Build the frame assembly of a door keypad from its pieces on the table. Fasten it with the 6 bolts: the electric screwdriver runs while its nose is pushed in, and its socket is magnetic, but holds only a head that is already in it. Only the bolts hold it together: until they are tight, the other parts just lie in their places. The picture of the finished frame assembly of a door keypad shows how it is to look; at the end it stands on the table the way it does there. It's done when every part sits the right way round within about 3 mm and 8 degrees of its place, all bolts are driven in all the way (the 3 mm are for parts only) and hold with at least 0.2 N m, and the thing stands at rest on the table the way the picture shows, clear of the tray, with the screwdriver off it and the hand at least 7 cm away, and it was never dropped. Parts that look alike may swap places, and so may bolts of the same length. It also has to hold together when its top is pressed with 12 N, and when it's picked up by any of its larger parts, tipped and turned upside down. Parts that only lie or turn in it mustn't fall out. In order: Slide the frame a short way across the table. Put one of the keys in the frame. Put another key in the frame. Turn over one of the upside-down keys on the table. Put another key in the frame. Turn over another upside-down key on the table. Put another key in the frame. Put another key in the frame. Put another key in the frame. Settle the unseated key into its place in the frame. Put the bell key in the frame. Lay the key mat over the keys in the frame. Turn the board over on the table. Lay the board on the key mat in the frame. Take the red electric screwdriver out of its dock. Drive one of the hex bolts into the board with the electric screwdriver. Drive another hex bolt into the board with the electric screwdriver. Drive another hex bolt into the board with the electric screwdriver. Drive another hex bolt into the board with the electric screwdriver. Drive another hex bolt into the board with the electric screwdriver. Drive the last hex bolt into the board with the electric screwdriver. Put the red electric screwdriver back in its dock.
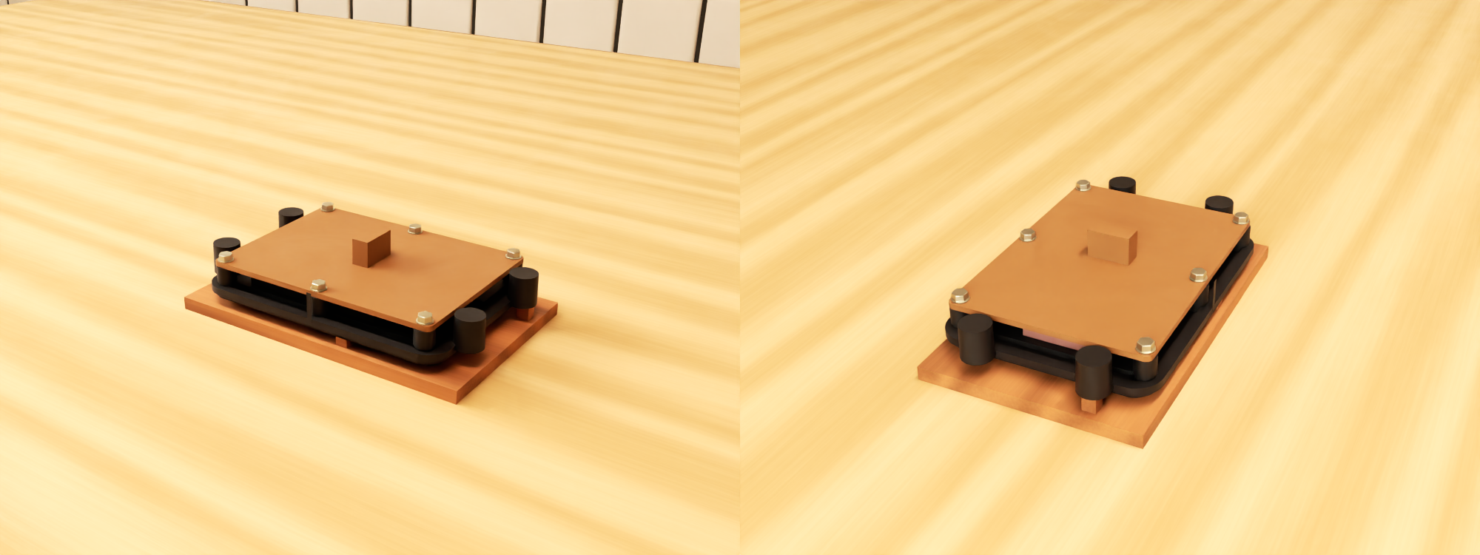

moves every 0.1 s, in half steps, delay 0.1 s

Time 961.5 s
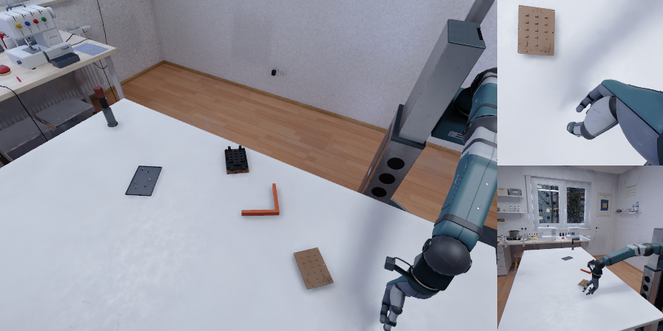C545 R589677294462565434528576558014t515526624i515567625m506543575e654601380

R504500497 B522500498
R504500495 B510500499
R497500501 B502500492
R480500513500502500500 B499500477
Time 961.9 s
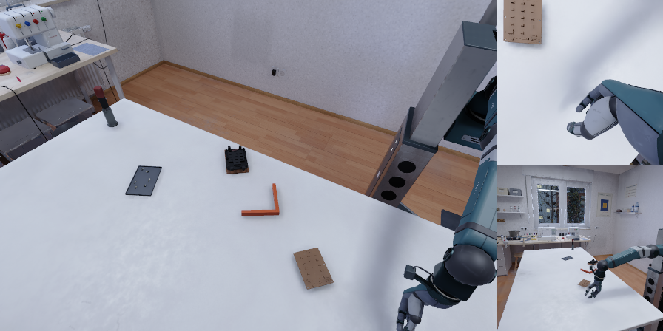C545 R596677291461565434529576558014t515526624i515567625m506543575e663601375

R456500532500508500500 B500500459
R439500547500512500500 B500500447
R444500548500512500500 B500500441
R461500537500508500500 B500500442
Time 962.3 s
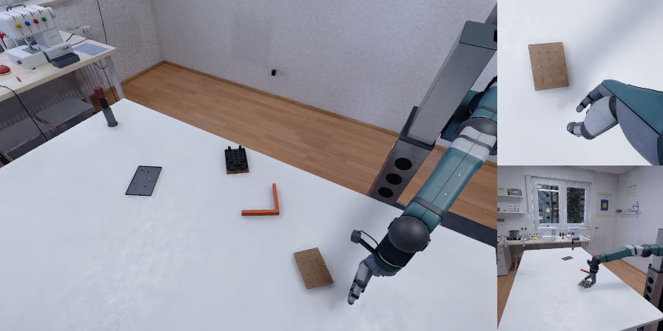C545 R567677315450565443540576552014t515526624i515567625m506543575e652604383

R487500515 B500500451
R513498483500496502500 B500500467
R537500455500490502500 B500500485
R551498437500488500500
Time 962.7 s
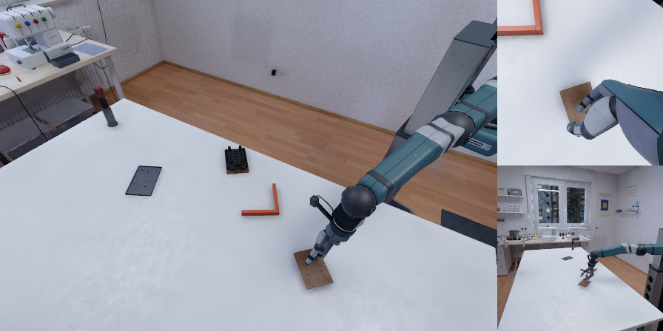C545 R550677334443565450546576546014t515526624i515567625m506543575e642606393

R550498442500490500500
R534500462500492500500
R518500479
hold
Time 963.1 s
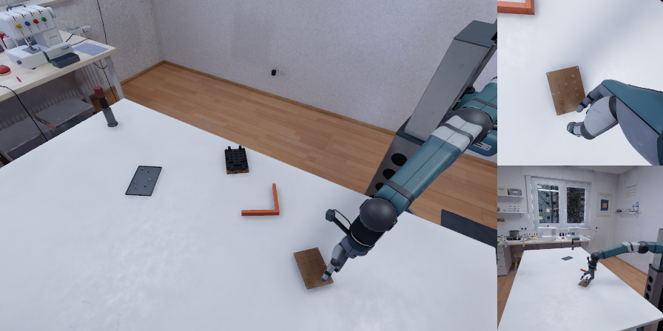C545 R558677323446564446542576549014t515526624i515567625m506543575e645600388

hold
hold
hold
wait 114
R507502518500502500500
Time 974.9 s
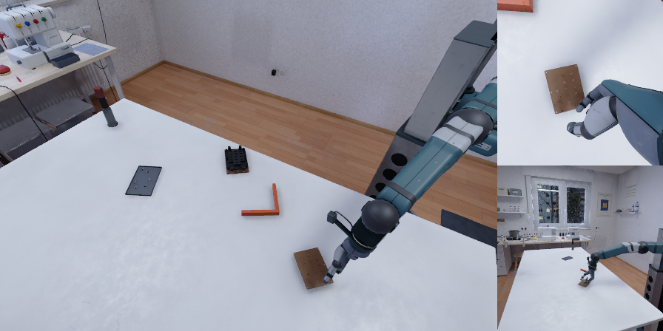C545 R559677322446565446542576549014t515526624i515567625m506543575e645600387

R519504540
R526504554500504500500
R528506558500506500500
R522514545
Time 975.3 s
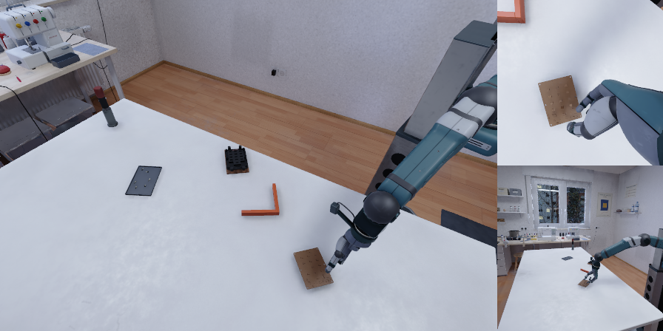C545 R563678331445564447543577547014t515526624i515567625m506543575e646586390

R513522527
R504528513
R501530504
R500520500
